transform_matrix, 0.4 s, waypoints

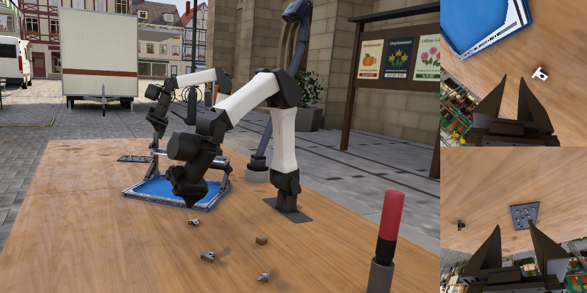R 305 -402 115, 32 -11 -94, 33 94 0, 56. L 383 285 58, 31 -40 -86, -14 88 -45, 28. Camera 655 1112 408, -39 -90 -21, -92 39 5
right matrix: -0.889 0.329 0.320 0.305 0.311 0.944 -0.108 -0.402 -0.337 0.004 -0.941 0.115; gripper: 0.056
left matrix: -0.940 -0.142 0.311 0.383 -0.264 0.879 -0.397 0.285 -0.217 -0.455 -0.864 0.058; gripper: 0.028

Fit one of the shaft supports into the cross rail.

right matrix: -0.888 0.329 0.320 0.305 0.311 0.944 -0.107 -0.402 -0.337 0.005 -0.941 0.115
left matrix: -0.801 -0.553 0.229 0.381 -0.595 0.695 -0.402 0.301 0.063 -0.459 -0.886 0.057
